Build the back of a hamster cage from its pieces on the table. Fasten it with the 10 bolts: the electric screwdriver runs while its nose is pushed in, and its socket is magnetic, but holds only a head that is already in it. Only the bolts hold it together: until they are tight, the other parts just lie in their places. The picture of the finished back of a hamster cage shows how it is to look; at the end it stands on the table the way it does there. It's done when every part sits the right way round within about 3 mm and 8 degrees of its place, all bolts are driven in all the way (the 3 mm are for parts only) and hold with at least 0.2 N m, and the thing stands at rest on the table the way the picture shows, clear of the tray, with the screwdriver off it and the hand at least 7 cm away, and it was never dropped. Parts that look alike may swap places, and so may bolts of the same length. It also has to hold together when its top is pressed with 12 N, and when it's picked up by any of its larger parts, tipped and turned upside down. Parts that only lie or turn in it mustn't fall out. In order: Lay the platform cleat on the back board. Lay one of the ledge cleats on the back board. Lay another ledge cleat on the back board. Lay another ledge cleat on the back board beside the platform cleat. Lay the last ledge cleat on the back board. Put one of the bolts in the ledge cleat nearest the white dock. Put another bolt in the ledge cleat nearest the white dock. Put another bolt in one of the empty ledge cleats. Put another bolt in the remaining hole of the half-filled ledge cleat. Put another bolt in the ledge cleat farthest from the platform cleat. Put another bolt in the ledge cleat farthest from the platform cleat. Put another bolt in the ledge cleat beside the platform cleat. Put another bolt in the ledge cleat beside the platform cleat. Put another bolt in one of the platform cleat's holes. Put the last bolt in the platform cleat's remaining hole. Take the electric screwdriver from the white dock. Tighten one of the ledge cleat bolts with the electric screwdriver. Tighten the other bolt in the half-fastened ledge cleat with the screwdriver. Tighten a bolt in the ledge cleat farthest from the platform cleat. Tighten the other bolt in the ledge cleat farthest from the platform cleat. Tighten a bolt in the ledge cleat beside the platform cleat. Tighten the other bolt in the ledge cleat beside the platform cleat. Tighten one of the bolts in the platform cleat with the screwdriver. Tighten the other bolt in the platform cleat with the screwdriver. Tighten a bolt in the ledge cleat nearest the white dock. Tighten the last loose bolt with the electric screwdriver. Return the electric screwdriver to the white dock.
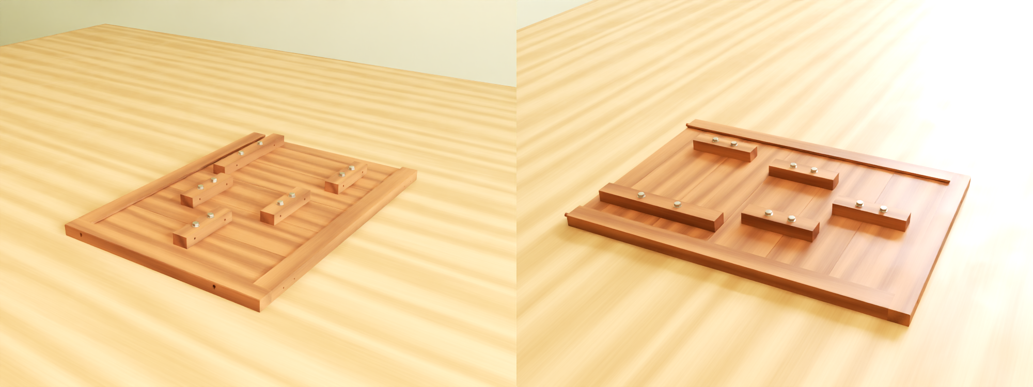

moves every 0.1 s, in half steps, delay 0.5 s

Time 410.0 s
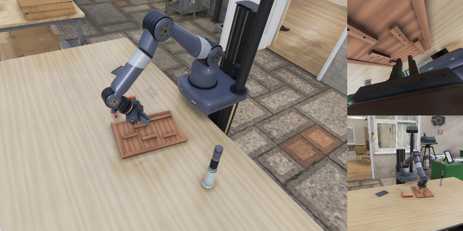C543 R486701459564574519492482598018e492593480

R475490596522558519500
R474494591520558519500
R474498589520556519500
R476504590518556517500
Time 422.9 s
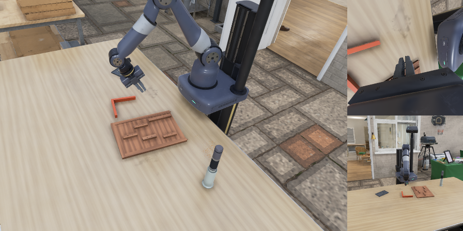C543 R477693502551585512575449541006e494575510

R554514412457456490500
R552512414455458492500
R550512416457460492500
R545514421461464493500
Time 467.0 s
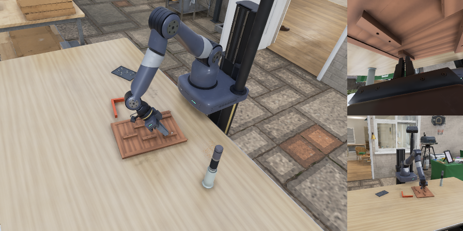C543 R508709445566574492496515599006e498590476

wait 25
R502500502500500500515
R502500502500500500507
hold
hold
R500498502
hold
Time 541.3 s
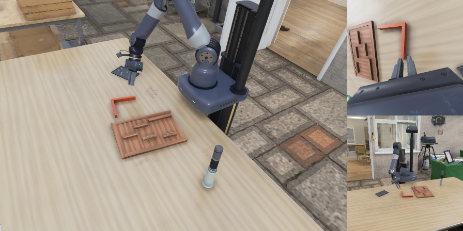C543 R456698524489589455435528571013e499571540

R465518582529428510500
R467516580529430508500
R470514573526436503500
R476510559522448501500
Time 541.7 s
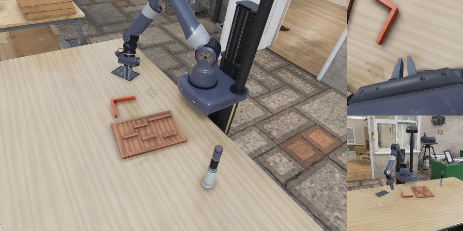C543 R449702542494595469405504530013e495575545

R482508544516460500500
R488504529510474501500
R494502517506486501500
hold
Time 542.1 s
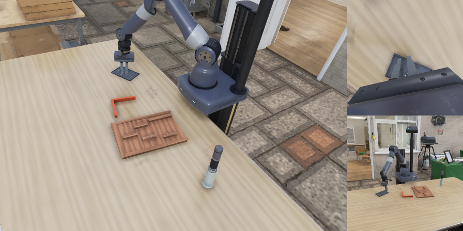C543 R441706563498599489405495471013e490582550

R500498500
hold
hold
hold
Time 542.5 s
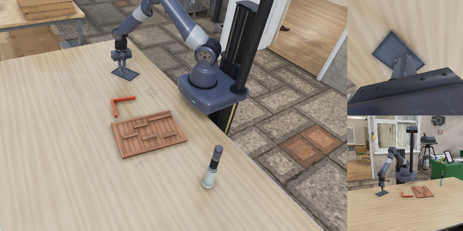C543 R437708572500600499416499446013e488585552

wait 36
R500500500498500498500
R500500502497500494500
R499502506491502489500
R499504506484504484500
R499506508476504481500
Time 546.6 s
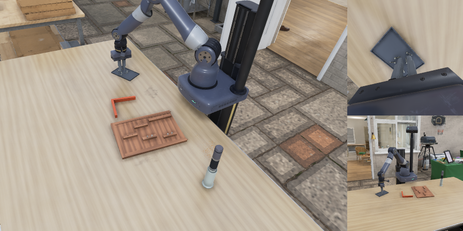C543 R437708572500600499416499445013e488585552

R499508508472502480500
R499508508470500480500
R497506508468500482500
R497504506468500484500
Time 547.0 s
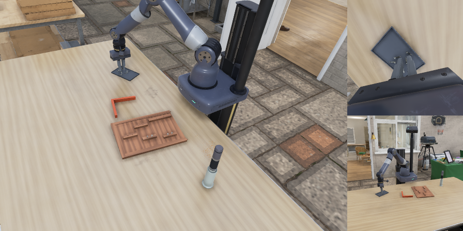C543 R437708573506600495416502446013e487587553

R497506506468500486500
R497508504468498486500
R499508504470498484500
R500508502476500485500
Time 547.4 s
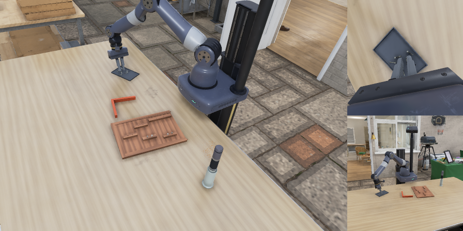C543 R436710574520594474416503446013e482598560

R502510500483500490500
R502508498491500495500
R500506498
hold
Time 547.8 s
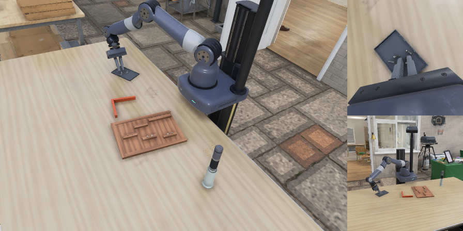C543 R435712576533581451417500445013e477618569

R502500498500500500500
R502500498500500500487
hold
hold
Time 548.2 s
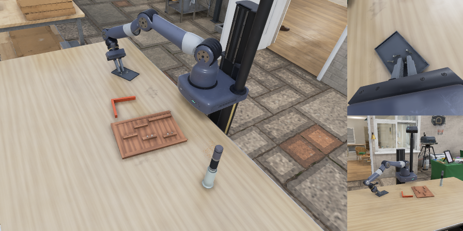C543 R435714576537574444417500445013e476627571

hold
hold
hold
hold
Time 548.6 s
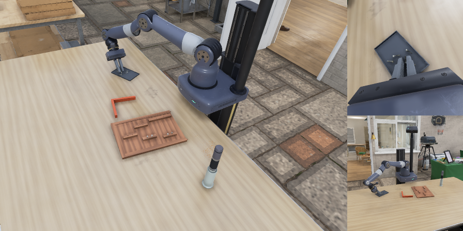C543 R435714576537574444417500445007e476628571

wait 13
R502498498
R502494498
R503488496
R503480490503500496500
R507476479505500491500
R513472461508498485500
R519470446513498481500
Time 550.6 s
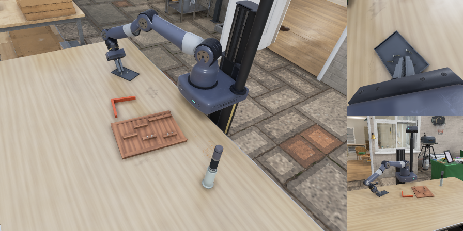C543 R435714576537574444417500445006e476628571

R524470429519496476500
R529472417526494475500
R530474413529492476500
R530474413531492478500
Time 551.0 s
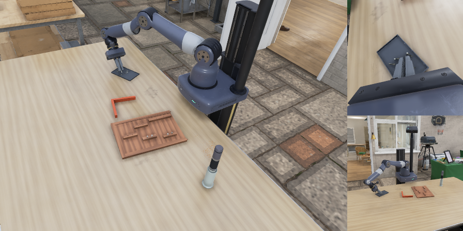C543 R436710574539574445417504445006e476624569

R530476413533490482500
R532474411534486484500
R530474411534484490500
R528474411535484495500
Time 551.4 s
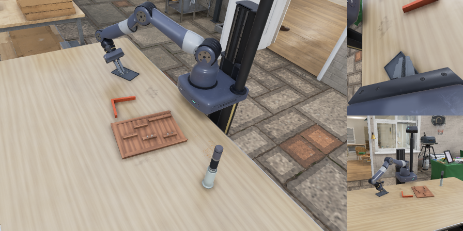C543 R441704557555573459421528445006e473610554

R526474411536484499500
R524476414536482503500
R522480414533480506500
R522484412533480510500
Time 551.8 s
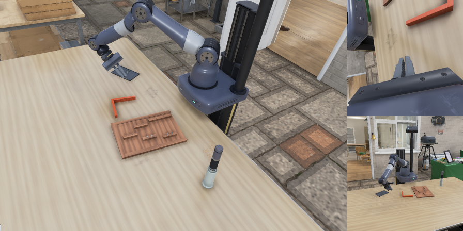C543 R447699540566573480430549448006e473603540

R522488414530480514500
R521494416530480518500
R519502416528480520500
R520506414525480522500
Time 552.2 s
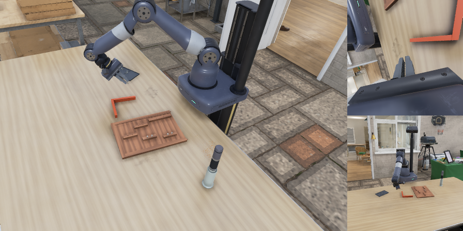C543 R453694519567574512437564456006e477594515

R520510412521480525500
R518512412519482527500
R518512414516482528500
R516510413512482530500
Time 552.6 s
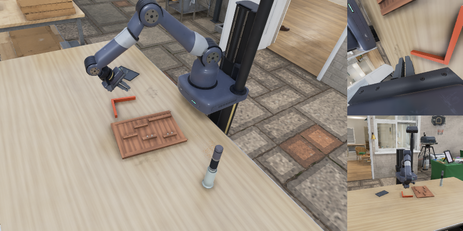C543 R457692502556574536436567461006e483591501

R514508411510482534500
R514510409507484535500
R516512407503486535500
R516512407499486534500
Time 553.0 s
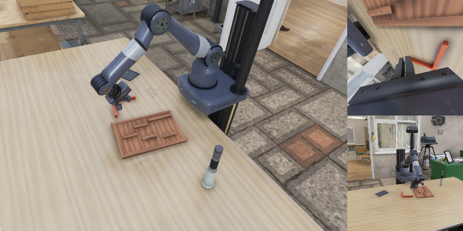C543 R461694483536574556430561463006e490592483

R516512409496488534500
R513514419494490531500
R511516433493492525500
R509520449493494519500
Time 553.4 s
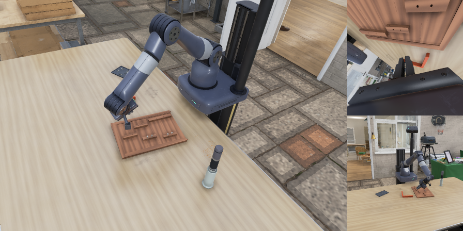C543 R464697463509575566422547458006e500594469

R504520466494496513500
R502518482497498508500
R501512494
R500508502
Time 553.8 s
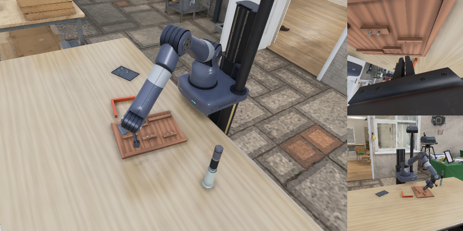C543 R467700443485575565417526450006e510598458

R501504504
hold
hold
hold
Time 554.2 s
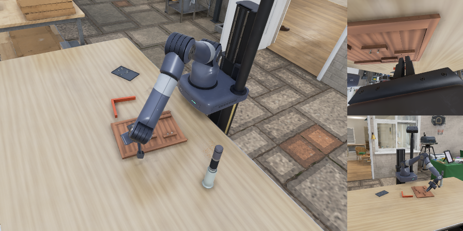C543 R468704435474575561416515447006e514603453

hold
hold
hold
hold
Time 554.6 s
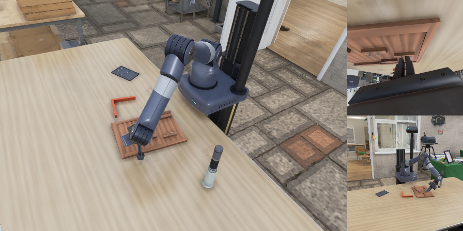C543 R468705435474575561416515447006e513604453

hold
R500498502
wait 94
R497498508500498500500
R492500513
R487500519
R485502524
R485504524
R487506519
R493506509
R499506506
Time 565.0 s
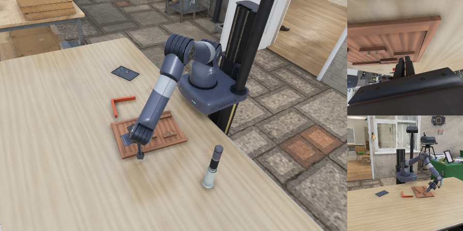C543 R467705436474575561417515446006e513603453

R502506502
R500506502
R500504502
R500502502
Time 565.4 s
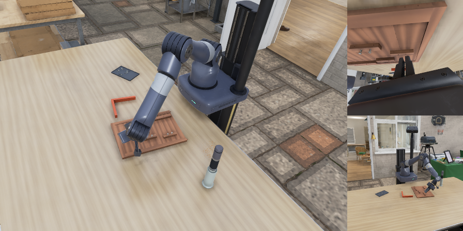C543 R464707440474575561417515446006e511603455

R502502502
hold
hold
hold
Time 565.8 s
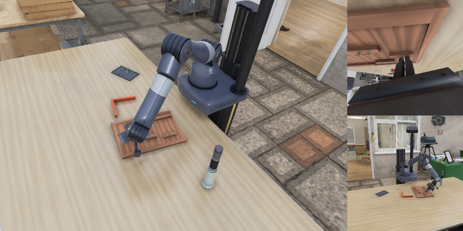C543 R464708440474575561417515446006e510604454

hold
hold
hold
hold
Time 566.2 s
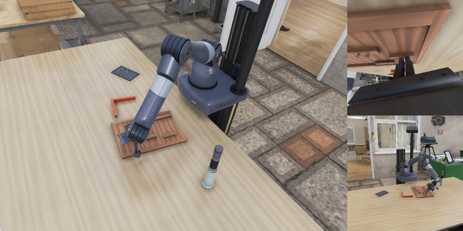C543 R464709440474575561417515446006e510604454

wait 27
R500498502500500500515
R500498502500500500507
hold
hold
hold
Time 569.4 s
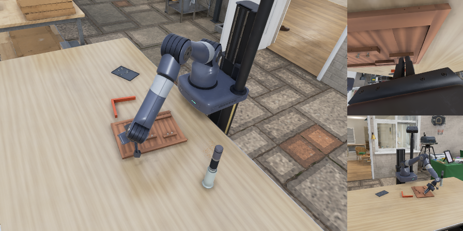C543 R464709440474575561417515446006e510604454

hold
hold
hold
hold
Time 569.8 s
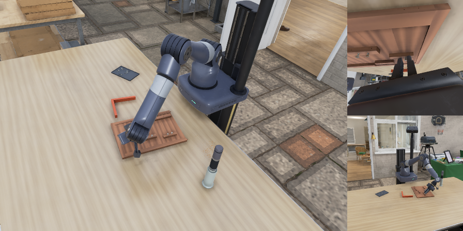C543 R464709440474574561417515446013e510604454

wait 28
R502494502
R501488504
R499482508500502498500
R496478518498504498500
R494476531499506496500
R491474549497508492500
R487476567496512487500
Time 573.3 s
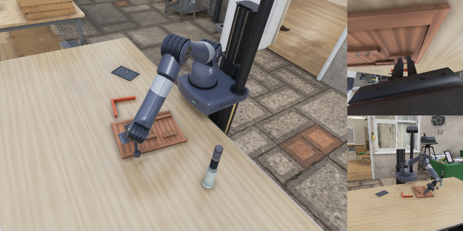C543 R464708440474574561417515446013e510604454

R483480580494516487500
R482484592492518487500
R481486598492520487500
R479488598489522489500
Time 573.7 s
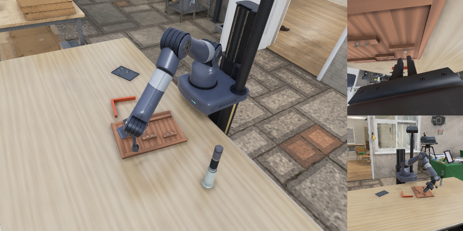C543 R463704445478576562416517449013e509600457

R479488598487524490500
R479488596485526492500
R479488596485526494500
R477488596484526496500
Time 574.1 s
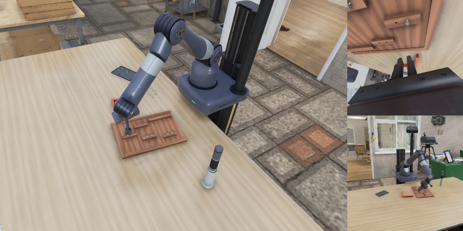C543 R458700465495581559411524460013e501590472

R477488594484526498500
R478492592484526500500
R478496590486526502500
R476500588485526504500
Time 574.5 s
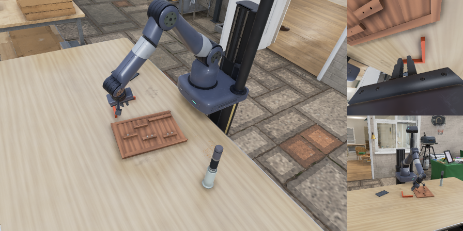C543 R454698483509586551407526473013e496585483

R478504586485524504500
R479510584487524504500
R477512582489522505500
R477514580489522507500
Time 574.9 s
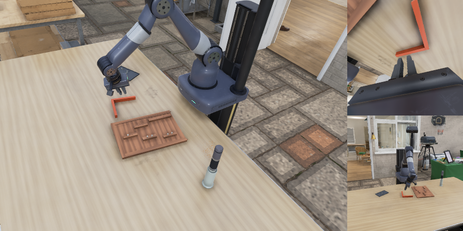C543 R448696506519592535403524490013e491580503

R477514580489522509500
R475514583489520509500
R477514582490520511500
R477516582492520511500
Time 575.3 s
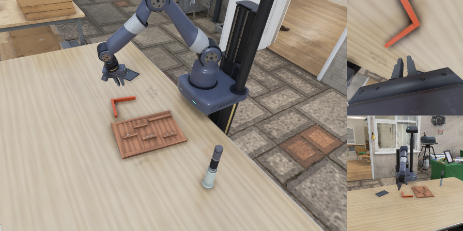C543 R444698522522595523402521504013e488580514

R475514583492518513500
R473514581492518513500
R475514579494518513500
R475514579496516514500
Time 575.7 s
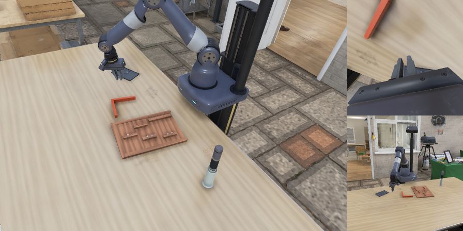C543 R438701539519597511403517518013e485582527

R478512574496514514500
R482510562498510512500
R486506547499508510500
R490504531499506508500
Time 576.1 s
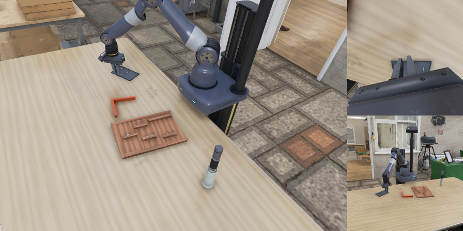C543 R433705557511599503405510531013e484585540

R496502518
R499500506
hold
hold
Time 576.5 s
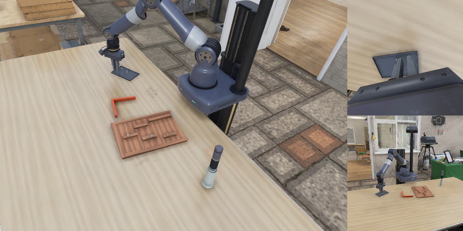C543 R428707572503600500408502540013e484589550

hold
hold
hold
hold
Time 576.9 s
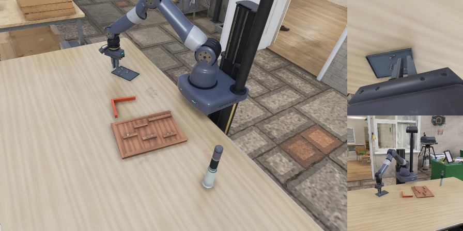C543 R427708575500600500409500542013e484591553

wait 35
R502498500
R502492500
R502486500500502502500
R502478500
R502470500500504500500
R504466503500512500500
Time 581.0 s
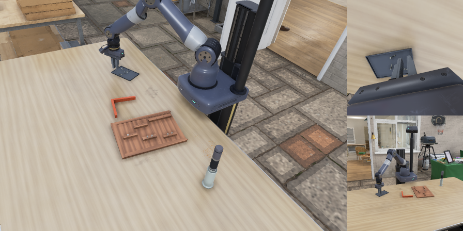C543 R427708575500600500409500542013e484591553

R503470504500522500500
R505476509500536500500
R504488513500548500500
R506500515500562500500
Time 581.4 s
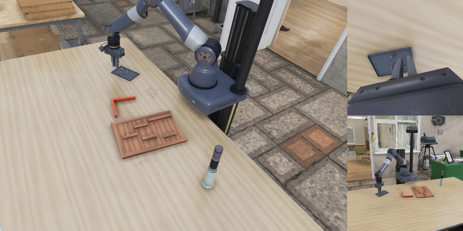C543 R427704576499600500410499543013e485589552

R508508517500574498500
R510512519500580498500
R510514519500582500500
R510514519500582500500
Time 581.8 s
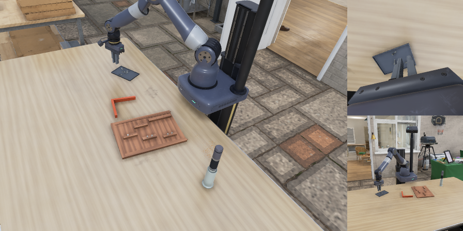C543 R427699577499600500420500560013e488586552

R508514519500582500500
R507514521502582500500
R508514519502580500500
R510514517500578500500
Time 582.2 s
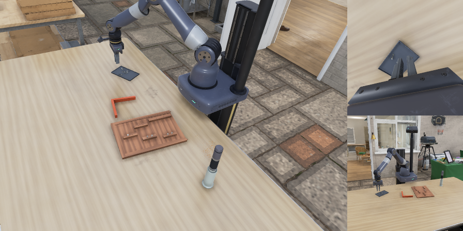C543 R429701581500600500465500594013e487587554

R508514517500572500500
R508510515500562500500
R507508509500546500500
R503504504500530502500
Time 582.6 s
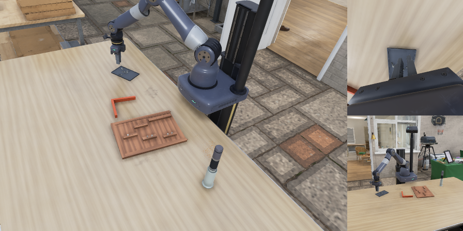C543 R430704585500600500525500597013e487589557

R501502504502520502500
R502500502
hold
hold
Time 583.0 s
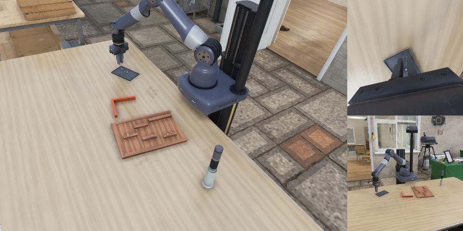C543 R432707589501600500569500573013e487591560

hold
hold
hold
hold
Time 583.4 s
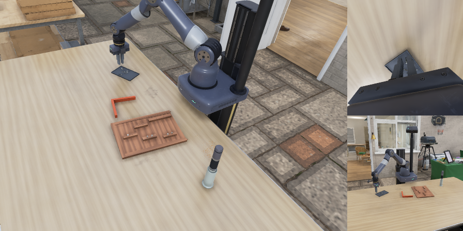C543 R432708590500600500577500564013e487591560

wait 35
R502500500504500499500
R504500501508502497500
R506500499516502498500
R506500499526502499500
R506502499530502500500
R504502501532502504500
R504502501529500506500
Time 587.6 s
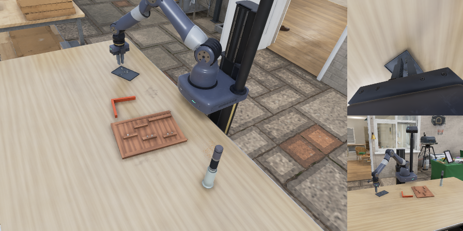C543 R432708590501600502577498564013e487591560

R504502497527498510500
R503502496523498511500
R503500496519498513500
R503500496514496514500
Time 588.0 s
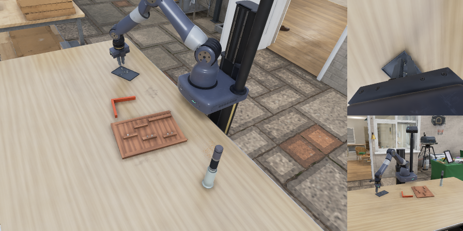C543 R433709590501598521578486561013e486590555

R503502494512494516500
R503502494508494515500
R503502492504496517500
R503504492502496516500
